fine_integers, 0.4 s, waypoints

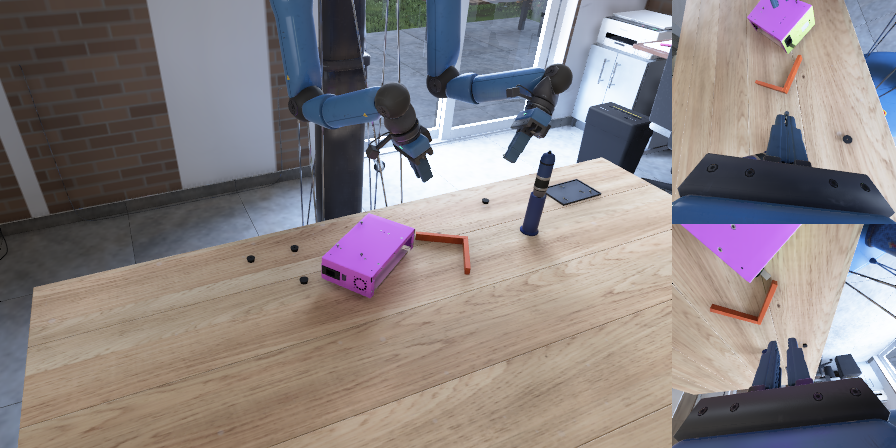R 422 -4 949, -2 45 -89, -100 -7 -1, 14. L 434 241 955, 24 -63 -74, -85 23 -48, 2. Base. Camera 1356 -606 1547, -77 31 -56, 37 93 0
42195,-399,94857,-20368,18850,4763,1417,43447,24102,95519,15307,-23427,10611,184,0,0,0

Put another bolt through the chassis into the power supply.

42210,2450,97058,-20361,18806,4792,1398,42426,14688,96105,15658,-20155,10751,0,-8,21,3
